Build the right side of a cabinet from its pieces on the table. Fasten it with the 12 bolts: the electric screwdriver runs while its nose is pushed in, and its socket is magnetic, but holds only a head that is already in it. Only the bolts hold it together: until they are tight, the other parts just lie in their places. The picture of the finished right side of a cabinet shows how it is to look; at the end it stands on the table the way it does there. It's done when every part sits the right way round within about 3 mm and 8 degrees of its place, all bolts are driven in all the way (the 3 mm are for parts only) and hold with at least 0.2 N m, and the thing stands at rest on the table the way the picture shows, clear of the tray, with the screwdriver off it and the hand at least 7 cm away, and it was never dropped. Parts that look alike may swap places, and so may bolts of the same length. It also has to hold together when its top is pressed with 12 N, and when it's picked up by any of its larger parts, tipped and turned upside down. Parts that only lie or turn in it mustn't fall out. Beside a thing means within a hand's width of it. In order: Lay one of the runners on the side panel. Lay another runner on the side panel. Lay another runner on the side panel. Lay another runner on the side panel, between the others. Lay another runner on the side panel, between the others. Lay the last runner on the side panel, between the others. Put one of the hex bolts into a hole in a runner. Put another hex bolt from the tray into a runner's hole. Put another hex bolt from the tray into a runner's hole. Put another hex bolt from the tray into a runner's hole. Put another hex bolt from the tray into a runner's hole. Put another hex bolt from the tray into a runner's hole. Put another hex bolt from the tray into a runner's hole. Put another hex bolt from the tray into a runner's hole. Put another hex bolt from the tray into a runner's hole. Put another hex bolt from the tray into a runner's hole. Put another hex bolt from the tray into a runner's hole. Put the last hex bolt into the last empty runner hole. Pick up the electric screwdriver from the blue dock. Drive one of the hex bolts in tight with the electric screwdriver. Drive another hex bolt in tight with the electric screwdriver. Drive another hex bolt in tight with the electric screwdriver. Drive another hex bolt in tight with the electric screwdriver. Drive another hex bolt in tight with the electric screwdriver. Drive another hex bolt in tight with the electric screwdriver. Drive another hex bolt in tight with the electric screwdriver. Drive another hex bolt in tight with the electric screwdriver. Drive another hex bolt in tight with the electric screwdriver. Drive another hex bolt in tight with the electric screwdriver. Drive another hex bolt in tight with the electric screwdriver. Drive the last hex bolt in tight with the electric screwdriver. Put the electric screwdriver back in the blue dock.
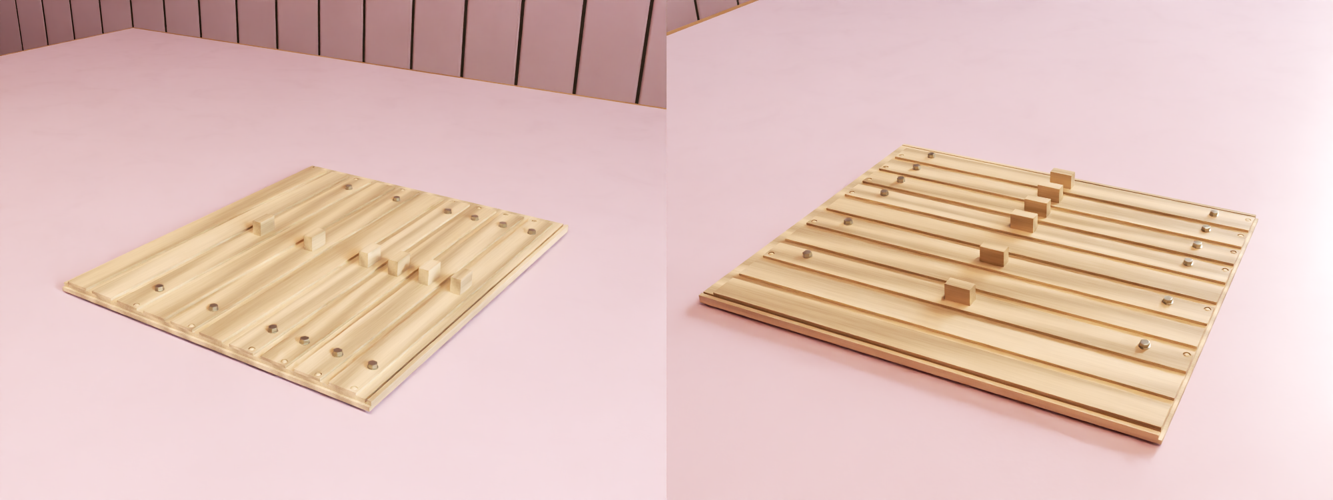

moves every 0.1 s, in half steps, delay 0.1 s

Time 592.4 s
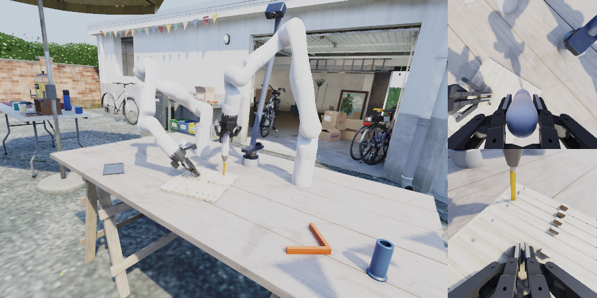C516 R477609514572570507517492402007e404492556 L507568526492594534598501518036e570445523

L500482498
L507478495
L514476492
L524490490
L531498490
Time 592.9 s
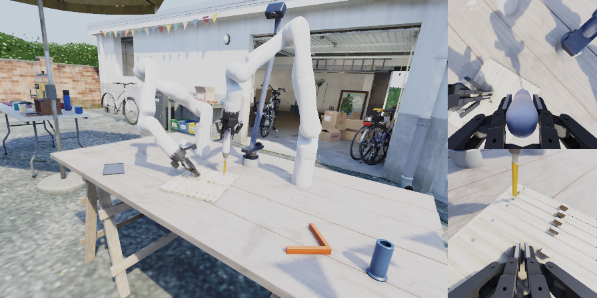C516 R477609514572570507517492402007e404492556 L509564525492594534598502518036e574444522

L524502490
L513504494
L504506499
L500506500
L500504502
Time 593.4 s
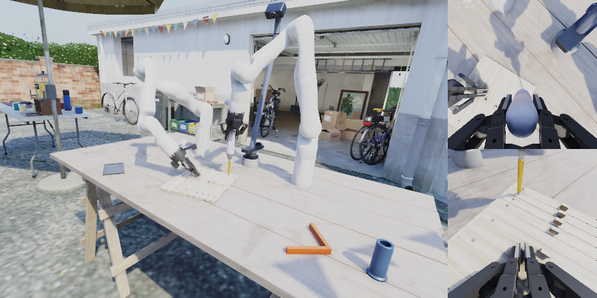C516 R477609514572570507517492402007e404492556 L514565524492594534598502518036e577443521

L498500502
L497498504
L496498501
L496498497
hold
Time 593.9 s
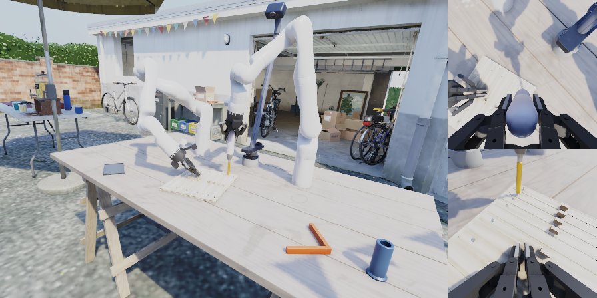C516 R477609514572570507517492402007e404492556 L513566524492594534598502518036e576443521

L501498494
L505498497
L504498499
L504498503
L499500504
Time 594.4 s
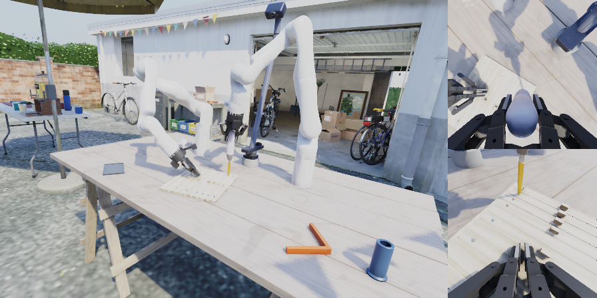C516 R477609514572570507517492402007e404492556 L514566523492594534598502518036e576443521

hold
L498498500
hold
hold
L500500498
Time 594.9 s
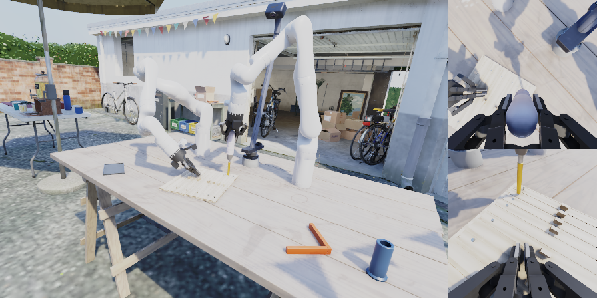C516 R477609514572570507517492402007e404492556 L513566524492594534598502518036e576443521

L500500500
L500500500
L500500500
hold
hold
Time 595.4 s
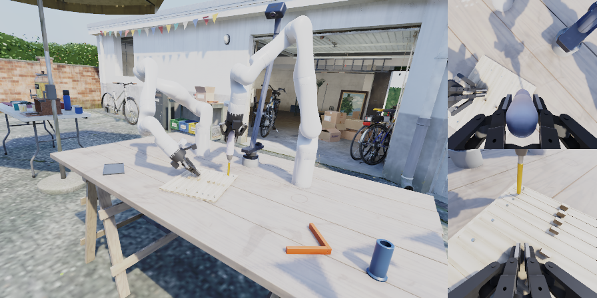C516 R477609514572570507517492402007e404492556 L513566524492594534598502518036e576443521

hold
hold
hold
L500504500
L500508500
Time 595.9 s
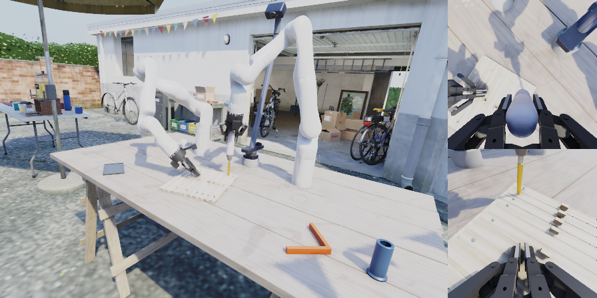C516 R477609514572570507517492402007e404492556 L513566524492594534598501518036e576443521

L500510500
L500510500
L500510500e490504508
L500510500
hold
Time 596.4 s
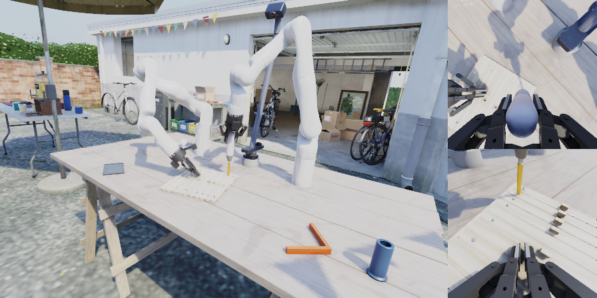C516 R477609514572570507517492402007e404492556 L513567524492594534598501518036e574444522

L502510500
hold
hold
hold
L500510500
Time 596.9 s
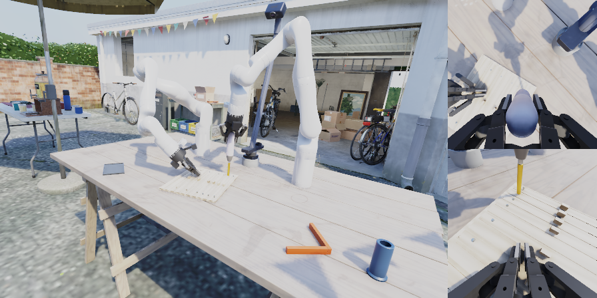C516 R477609514572570507517492402007e404492556 L513568524492594534598501518036e574444522

hold
hold
L502510500
hold
L502510500
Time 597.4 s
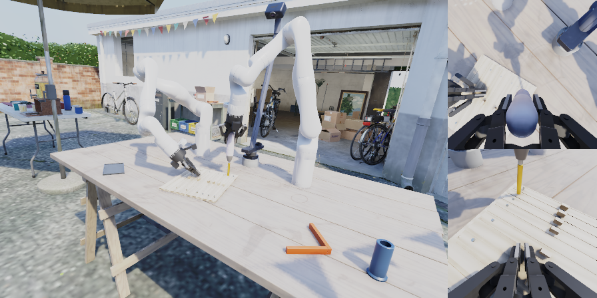C516 R477609514572570507517492402007e404492556 L513568524493594534598501518036e574444522

hold
L500510500
hold
hold
L502510500
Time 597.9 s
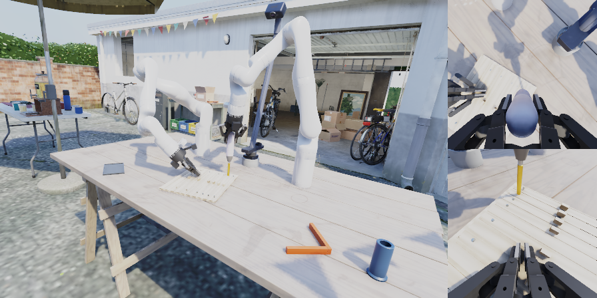C516 R477609514572570507517492402007e404492556 L513568524493594534598501518036e574444522

hold
L500510500
hold
hold
L502512500
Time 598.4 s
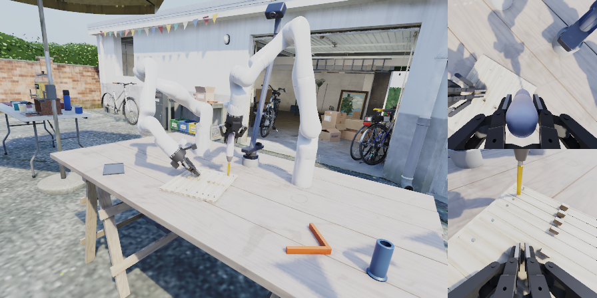C516 R477609514572570507517492402007e404492556 L513568524493594534598501518036e574444522

hold
hold
hold
hold
hold
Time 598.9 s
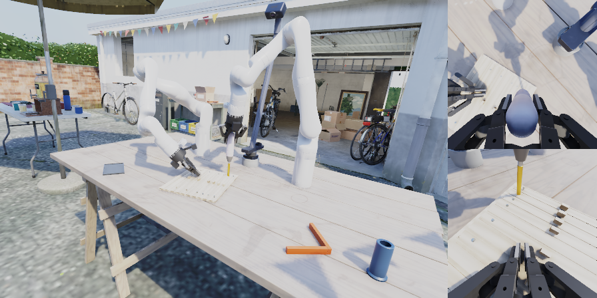C516 R477609514572570507517492402007e404492556 L513568524492594534598501519036e574444522

hold
hold
hold
hold
hold
hold
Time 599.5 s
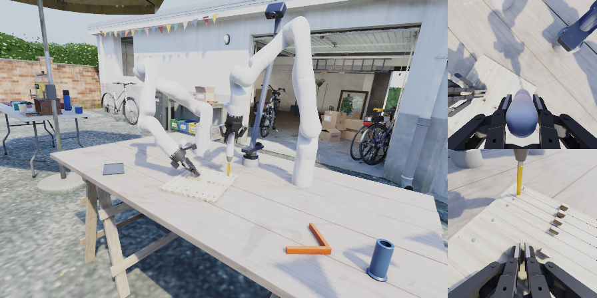C516 R477609514572570507517492402007e404492556 L513568524493594534598501518036e574444522

L500506498
L500500498
L500490500
L502482498
L509478498
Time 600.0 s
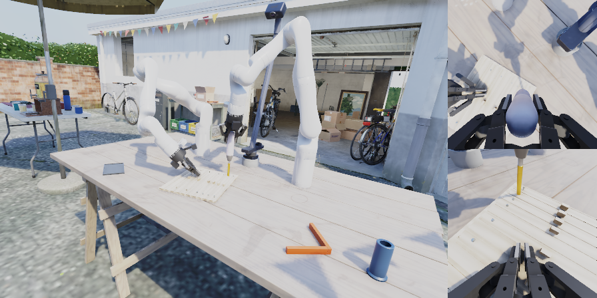C516 R477609514572570507517492402007e404492556 L513567524492594534598501518036e574444522

L514474492
L522486490
L529498487
L522502490
L511504494
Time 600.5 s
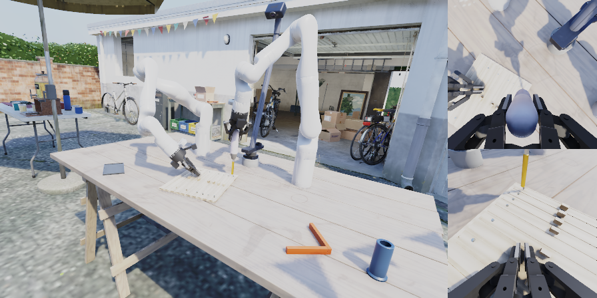C516 R477609514572570507517492402006e404492556 L519564522492594534598502518036e581442520

L505506497
L502506498
L500502502
L499500504
L497498504
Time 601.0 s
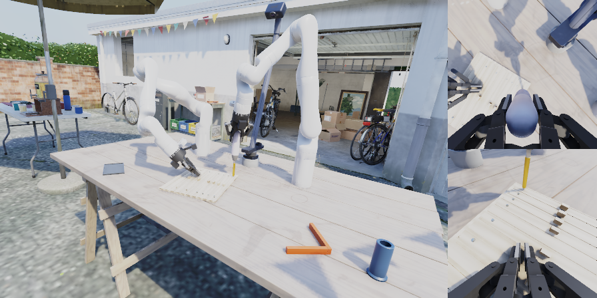C516 R477609514572570507517492402007e404492556 L520566521492594534598502518036e581442520

L496498501
hold
L496498497
L499500496
L501500494
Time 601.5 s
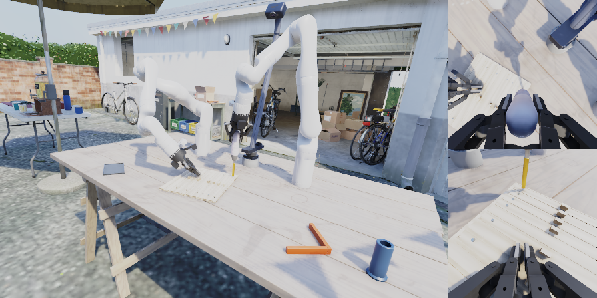C516 R477609514572570507517492402007e404492556 L519566522492594534598501518036e580442520

L505500497
L506500501
L502500502
L499500504
L498500502
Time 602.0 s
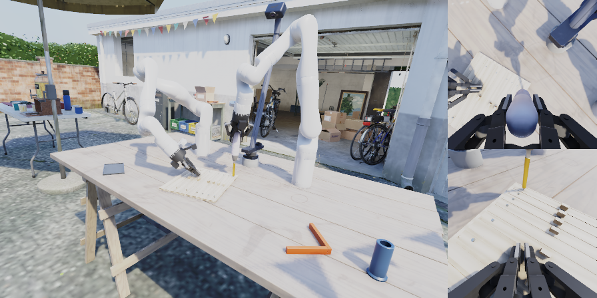C516 R477609514572570507517492402007e404492556 L520566521492594534598502518036e581442520

L498500500
hold
hold
L500502502
hold
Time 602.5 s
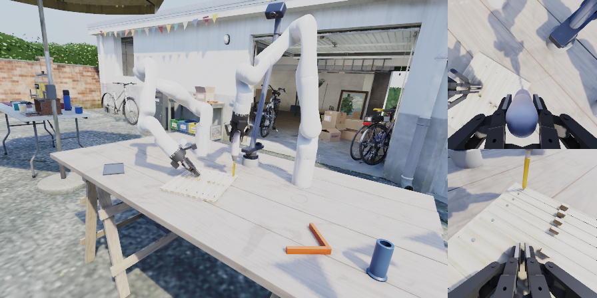C516 R477609514572570507517492402007e404492556 L519566521493594534598501518036e580442520

hold
L500502500
hold
hold
hold
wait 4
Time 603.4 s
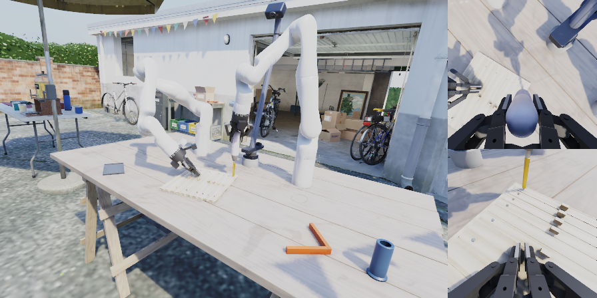C516 R477609514572570507517492402007e404492556 L519566521493594534598501518036e580442520

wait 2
L500500498
L502498498
L503498496
L502498498
hold
L498498502
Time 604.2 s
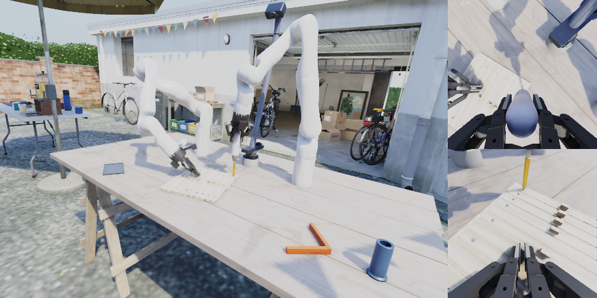C516 R477609514572570507517492402007e404492556 L520566521492594534598502518036e581442520

hold
L497498504
L498498502
L497496504
L496498501
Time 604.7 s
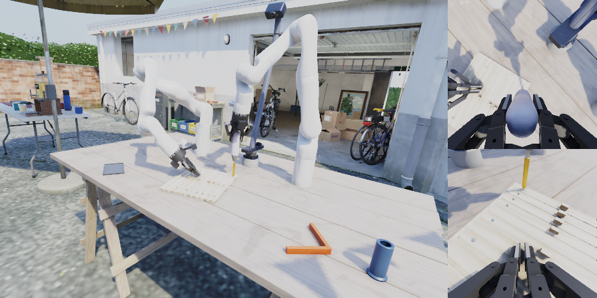C516 R477609514572570507517492402007e404492556 L519566522493594534598501518036e581442520

L498498502
L498498502
hold
hold
L500500498
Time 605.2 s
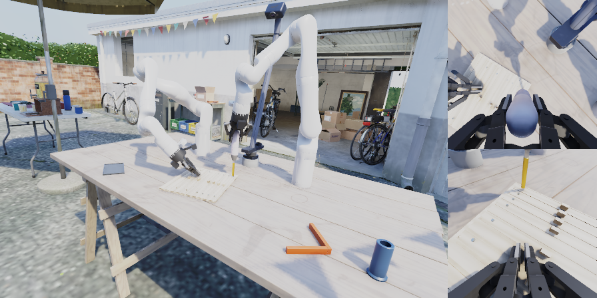C516 R477609514572570507517492402007e404492556 L519566522492594534598501518036e580442520

L503500496
L503500496
L502500498
L500502498
L500504500
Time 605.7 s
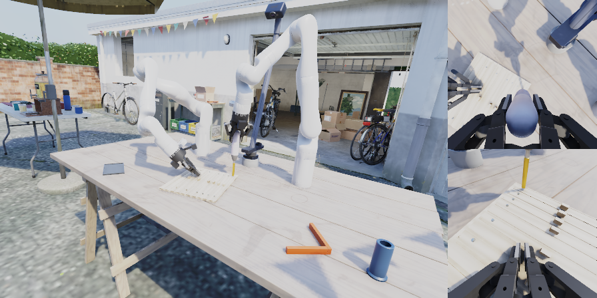C516 R477609514572570507517492402007e404492556 L519566522492594534598501518036e580442520

hold
L500504500
hold
hold
hold
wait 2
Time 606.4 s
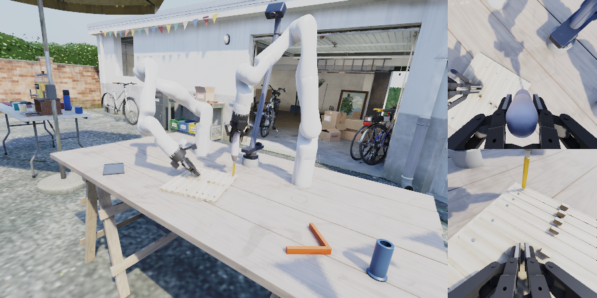C516 R477609514572570507517492402007e404492556 L519566521493594534598501518036e580442520

hold
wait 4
L500506500
L500508500
L500508500
L500508500
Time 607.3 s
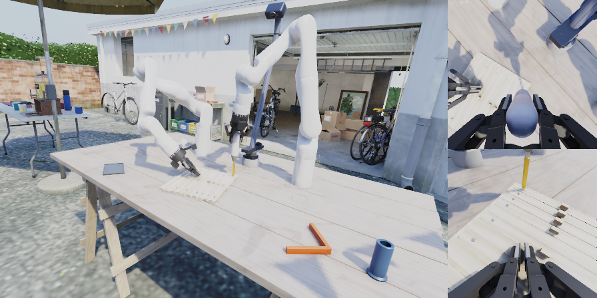C516 R477609514572570507517492402007e404492556 L519567521493594534598501518036e580442520

L500508500
L500508500
hold
hold
hold
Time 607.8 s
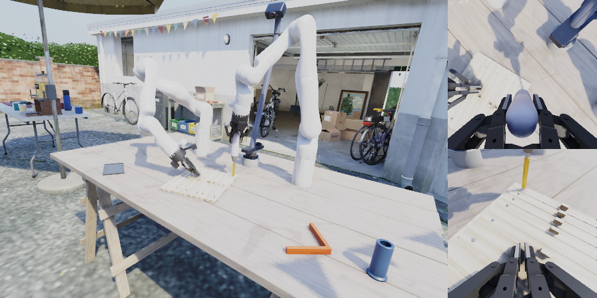C516 R477609514572570507517492402007e404492556 L519567521493594534598501518036e579442520

hold
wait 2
L500504502
L500502502
L500500502
L500500500
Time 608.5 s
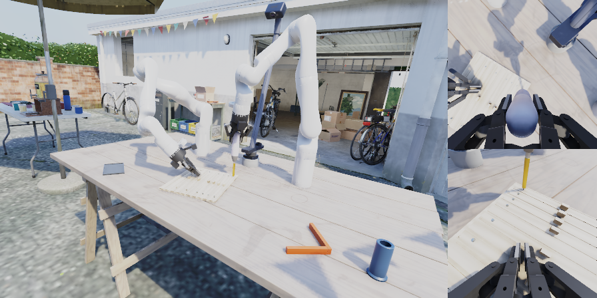C516 R477609514572570507517492402007e404492556 L519567521493594534598501518036e579442520

L500500500
hold
hold
hold
hold
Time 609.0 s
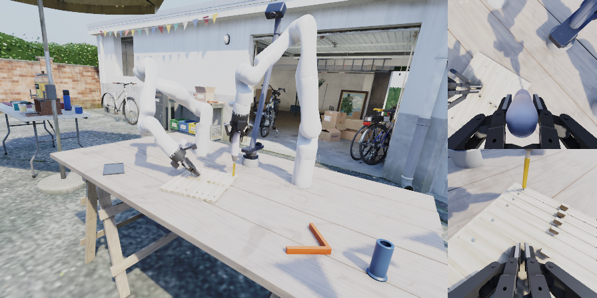C516 R477609514572570507517492402007e404492556 L519566521493594534598501518036e580442520

hold
hold
hold
hold
hold
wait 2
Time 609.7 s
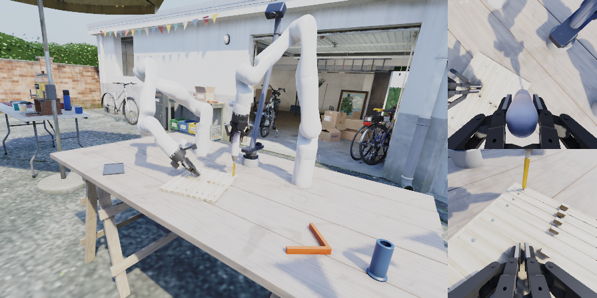C516 R477609514572570507517492402007e404492556 L519566521493594534598501518036e580442520

L500500500
L502498500
L502498498
L502498498
hold
hold
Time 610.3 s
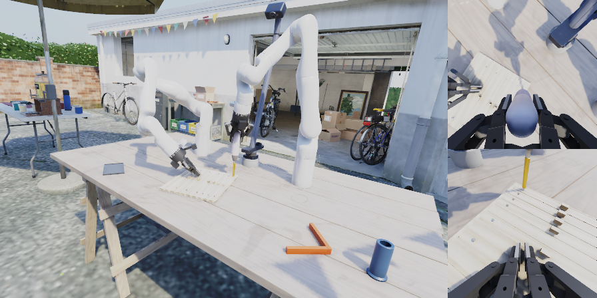C516 R477609514572570507517492402007e404492556 L520566521492594534598502518036e581442520

L498498502
hold
L498498502
L498498502
L496498501
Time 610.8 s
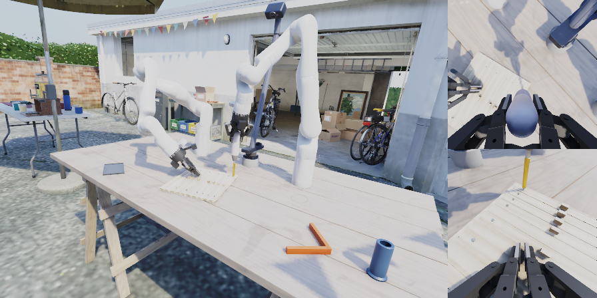C516 R477609514572570507517492402007e404492556 L520566521492594534598501518036e581442520

L495498503
hold
L498498502
hold
hold
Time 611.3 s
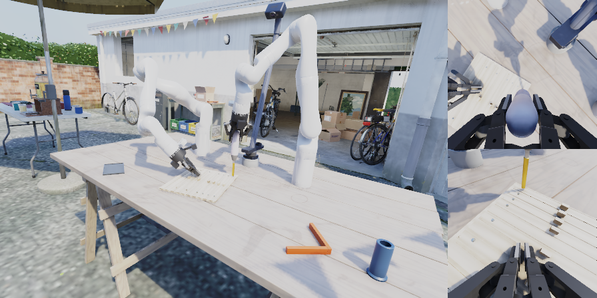C516 R477609514572570507517492402007e404492556 L519566522493594534598501518036e580442520

L502500498
L504500499
hold
L502502498
hold
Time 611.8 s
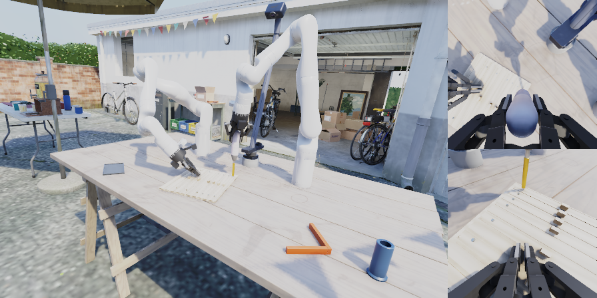C516 R477609514572570507517492402007e404492556 L519566522492594534598502518036e581442520

L500504498
L500504500
hold
hold
hold
hold
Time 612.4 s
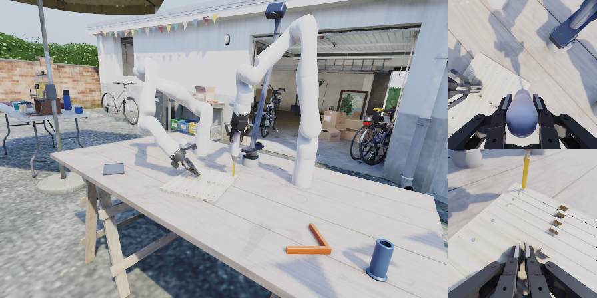C516 R477609514572570507517492402007e404492556 L519566521492594534598501518036e580442520

hold
hold
hold
hold
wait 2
L500504500
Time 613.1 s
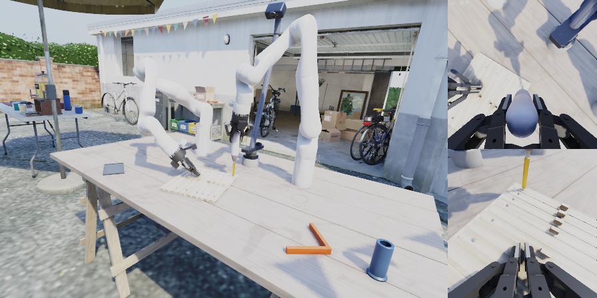C516 R477609514572570507517492402007e404492556 L519566521493594534598501518036e580442520

L500506500
L500508500
L500508500
L500508502
L500508502
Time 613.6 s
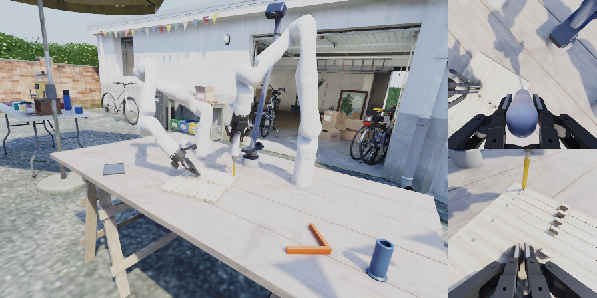C516 R477609514572570507517492402007e404492556 L519567521493594534598501518036e580442520

L498508502
hold
L498508500
L500508498
hold
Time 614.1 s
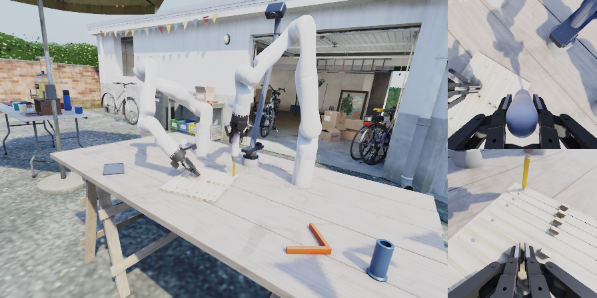C516 R477609514572570507517492402007e404492556 L519567521493594534598500518036e579442520

L502506500
hold
L500502502
L498500502
L498500502
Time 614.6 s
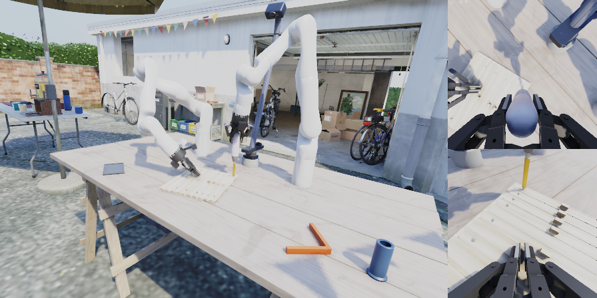C516 R477609514572570507517492402007e404492556 L519567521493594534598501518036e580442520

L500500500
hold
hold
hold
L500502502
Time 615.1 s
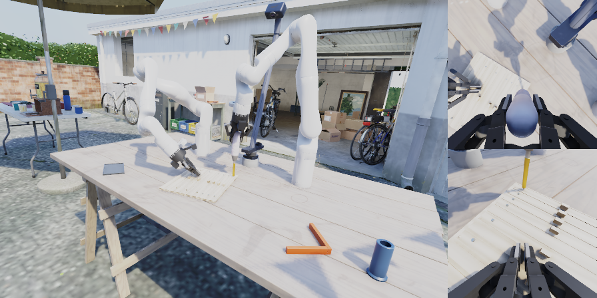C516 R477609514572570507517492402007e404492556 L519566521493594534598501518036e580442520

hold
hold
hold
hold
L500502500
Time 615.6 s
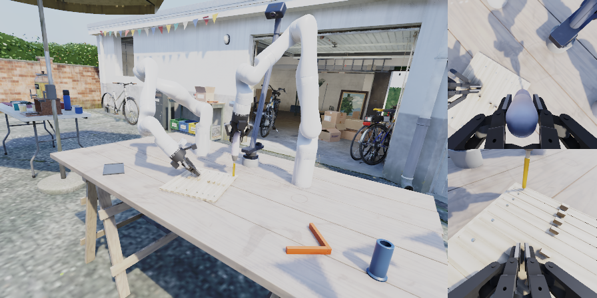C516 R477609514572570507517492402007e404492556 L519566521493594534598501518036e580442520

L500502500
hold
hold
L500500500
L502498498
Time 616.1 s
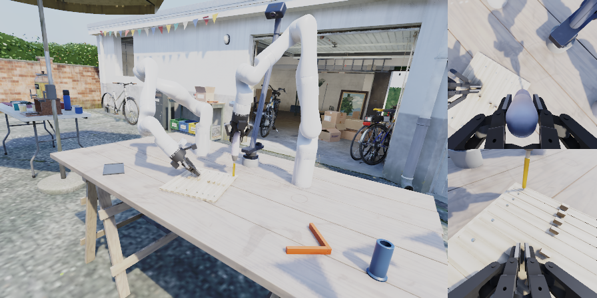C516 R477609514572570507517492402007e404492556 L519566521493594534598501518036e580442520

hold
L502498498
L500498500
hold
L496498501
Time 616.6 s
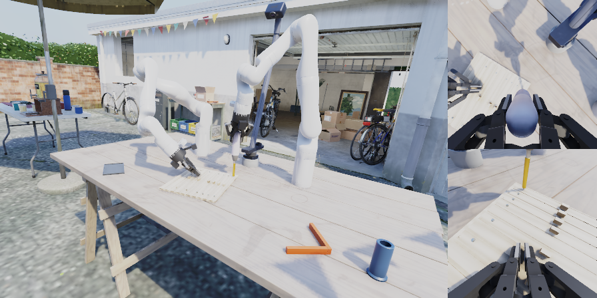C516 R477609514572570507517492402007e404492556 L520566521492594534598502518036e581442520

hold
L496498501
L498498502
L495498503
hold
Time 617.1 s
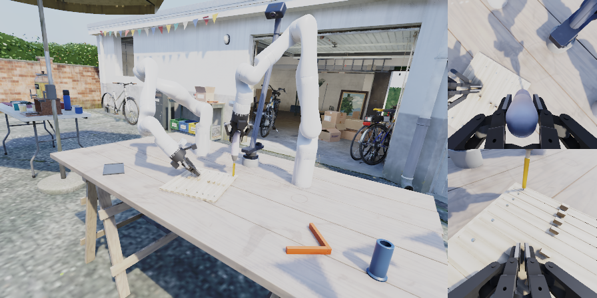C516 R477609514572570507517492402007e404492556 L519566521493594534598501518036e580442520

hold
L498498502
L500498500
hold
L503500496
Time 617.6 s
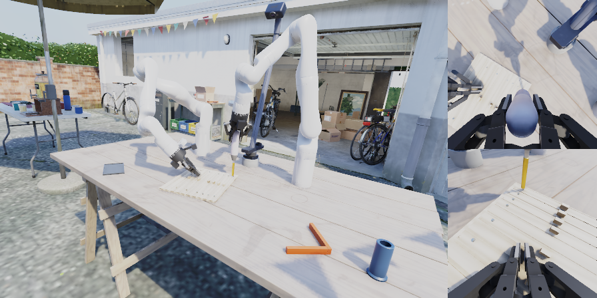C516 R477609514572570507517492402007e404492556 L519566522492594534598501518036e580442520

L503500496
hold
L502502498
hold
L500504500
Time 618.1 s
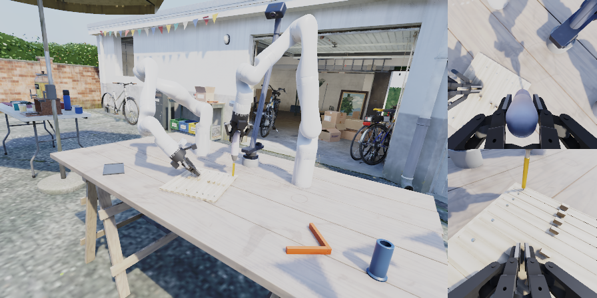C516 R477609514572570507517492402007e404492556 L519566521492594534598502518036e581442520

hold
hold
hold
hold
L500502500
